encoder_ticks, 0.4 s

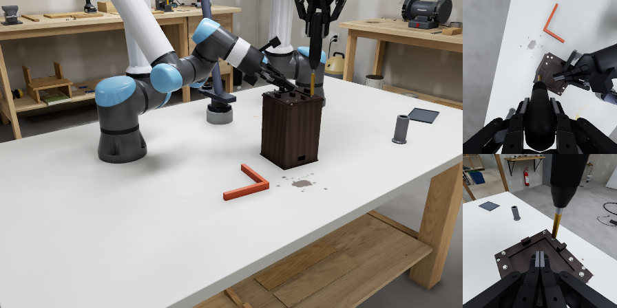R joints 23 -3 147 200 69 -14, 390 -40 229, 57 63 -52, 74 -67 0, 0. L joints 34 10 73 83 90 -36, 455 -8 391, 0 -1 -100, -94 -34 0, 33. Camera 1212 -871 544, -72 55 -42, 61 79 0
2312,2014,3716,4319,2835,1891,0,2434,2165,2873,2995,3070,1638,33

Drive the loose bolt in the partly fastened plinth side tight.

2312,2018,3716,4318,2837,1891,0,2435,2163,2880,3000,3070,1639,23
